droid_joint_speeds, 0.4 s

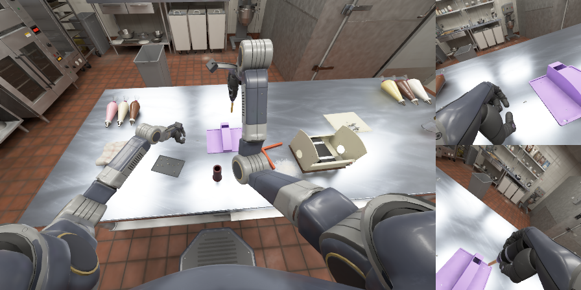R joints -20 59 11 86 -17 -99 1, 617 -104 331, 14 0 -99, 99 0 14, 27, tips 16 28 123, 24 69 125, 7 71 125, -10 43 56, -21 42 51. L joints 45 45 -74 81 41 -52 38, 595 131 83, 2 -39 -92, -100 -3 -1, 3, tips 17 -34 106, 18 -60 108, 6 -44 74, -10 -40 66, -21 -40 59. Torso joints 580. Base. Camera 109 -5 673, 59 -4 -81, -7 -100 0

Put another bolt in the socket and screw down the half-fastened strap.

[0.00, 0.00, 0.00, 0.00, 0.00, 0.00, 0.00, 0.87, 0.000, 0.000, 0.000, 0.000, 0.000, 0.000, 0.000, 0.000, 0.000, 0.000, 0.000, 0.000, 0.000, 0.000, 0.000, -0.10, 0.13, -0.13, 0.00, -0.30, -0.18, 0.11, 0.97, 0.000, 0.000, 0.000, 0.000, 0.000, 0.000, 0.002, 0.002, 0.000, 0.000, 0.000, 0.000, 0.000, 0.000, 0.000, -0.001, 0.000, 0.000, 0.000]
